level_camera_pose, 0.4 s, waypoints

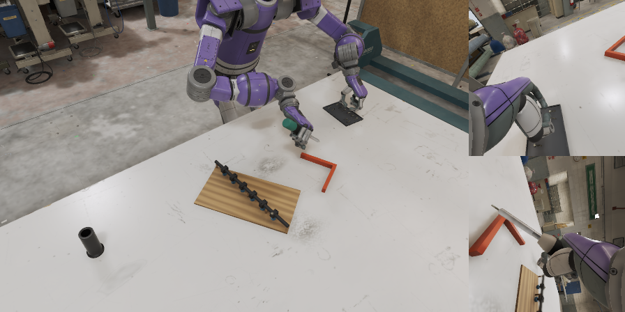R 206 730 795, -29 70 -65, 72 -29 -63, 0, tips 35 64 103, 20 37 69, 5 36 68, -9 33 62. L 467 781 1096, -22 97 -7, -71 -11 70, 3, tips 17 -34 107, 18 -61 108, 7 -44 74, -10 -40 66. Base. Camera 1596, 0 69 72, 100 -1 0
R551682449471570435572471437000t500500500i500500500m500500500r500500500 L617695524478597493429489570003t500500500i500500500m500500500r500500500 B500500500

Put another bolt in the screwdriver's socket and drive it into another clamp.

R539670434449556434570483431000t499501499i502509489m501507489r499510492 L625701536498600497422501563004t500500499
